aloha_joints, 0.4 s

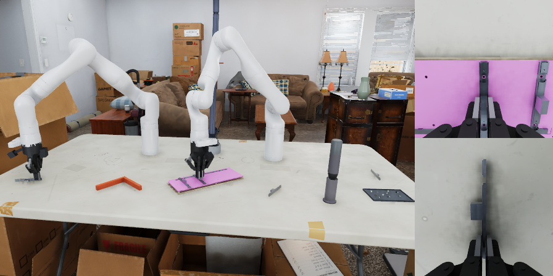R joints -31 53 19 81 -20 50 -18, 484 -699 26, 0 0 -100, -96 -28 0, 3. L joints 58 44 24 98 -24 43 -59, 418 0 48, 1 0 -100, 60 -80 0, 7. Camera 1583 190 542, -95 -13 -28, -13 99 0
[1.011, 0.766, 0.419, 1.713, -0.418, 0.752, -1.024, 0.08, -0.533, 0.918, 0.340, 1.417, -0.353, 0.870, -0.309, 0.04]

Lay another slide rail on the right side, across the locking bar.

[1.015, 0.768, 0.422, 1.709, -0.415, 0.756, -1.029, 0.20, -0.533, 0.916, 0.340, 1.416, -0.352, 0.872, -0.309, 0.00]
